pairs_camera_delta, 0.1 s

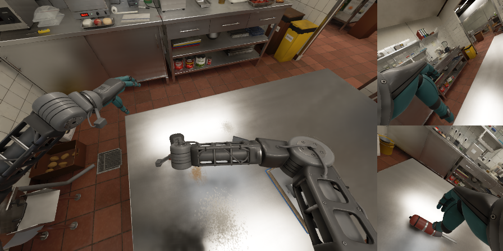R -61 113 627, 0 52 86, -22 -83 51, 36, tips 15 22 124, 24 73 126, 7 73 125, -10 40 66. L -225 -109 498, 19 9 98, -34 94 -2, 96, tips 15 12 123, 21 -106 124, 4 -106 125, -13 -107 122. Base. Head 3 59. Camera 1475, 0 -51 -86

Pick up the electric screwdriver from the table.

R: position x=-22 y=+16 z=+16 rotation rx=+0.1 ry=-0.9 rz=-0.6 grip=+26 thumb thumb_x=+0 thumb_y=-14 thumb_z=+0 index index_x=+0 index_y=+12 index_z=+0 middle middle_x=+0 middle_y=+12 middle_z=+0 ring ring_x=+0 ring_y=+0 ring_z=+0 | L: position x=+0 y=+0 z=+0 rotation rx=+0.0 ry=+0.1 rz=+0.0 thumb thumb_x=+0 thumb_y=+0 thumb_z=+0 index index_x=+0 index_y=+0 index_z=+0 middle middle_x=+0 middle_y=+0 middle_z=+0 ring ring_x=+0 ring_y=+0 ring_z=+0 | base forward=+0 left=+0 turn_left=+0.0
